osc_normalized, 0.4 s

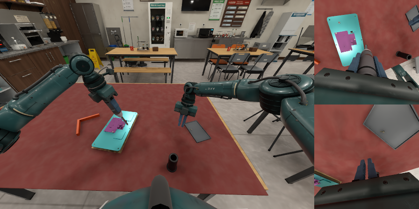R 520 -126 77, -29 16 -94, -39 -92 -4, 8. L 478 201 227, 12 -22 -97, -54 -83 12, 36. Base. Camera 117 2 531, 79 2 -62, 2 -100 0

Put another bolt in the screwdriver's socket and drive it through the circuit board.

[0.040, -0.112, -0.004, -0.241, -0.027, -0.644, 0.83, 0.042, 0.208, -0.028, 0.099, 0.051, 0.001, 1.00, 0.000, 0.000, 0.000]
